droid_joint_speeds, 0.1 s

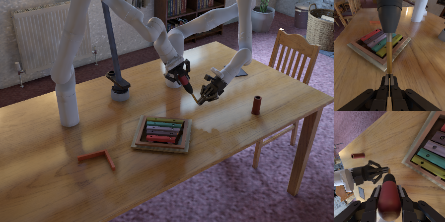R joints 50 21 8 99 -33 40 -38, 389 119 250, 8 49 -87, -26 -83 -49, 35. L joints -54 61 -53 113 -6 43 116, 407 233 97, -11 -78 -61, -99 15 0, 2. Camera 1621 -916 1126, -66 51 -55, 60 80 2

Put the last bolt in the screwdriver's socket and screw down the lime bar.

[0.00, 0.00, 0.00, 0.00, 0.00, 0.00, 0.00, 1.00, 0.04, 0.02, 0.03, -0.05, -0.01, 0.07, -0.05, 0.80]
